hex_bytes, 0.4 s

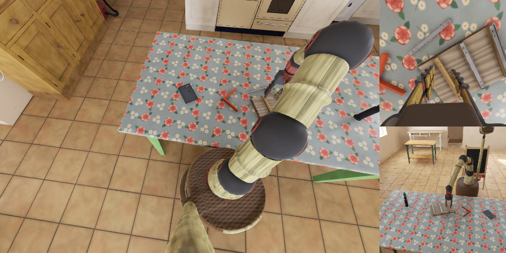R 513 769 558, 1 100 0, 97 -1 -26, 45. Base. Camera 1623, 0 91 40, 100 0 0

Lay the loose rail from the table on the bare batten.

A806DD81D805803DF0A81800800800
